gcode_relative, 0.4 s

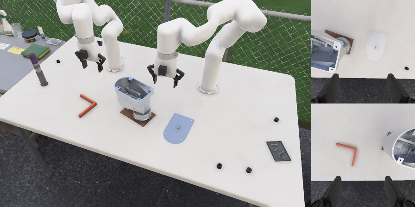R 443 -224 294, 0 0 -100, 1 100 0, 82. L 435 158 295, 0 0 -100, -2 100 0, 89. Camera 1255 409 1010, -66 -24 -71, -34 94 0

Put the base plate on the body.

T1 G91 G1 X-2.8 Y-43.1 Z8.6 A-0.1 B0.0 C-9.2 S40.4
T2 G91 G1 X0.5 Y4.9 Z1.6 A0.0 B0.0 C17.5 S40.3
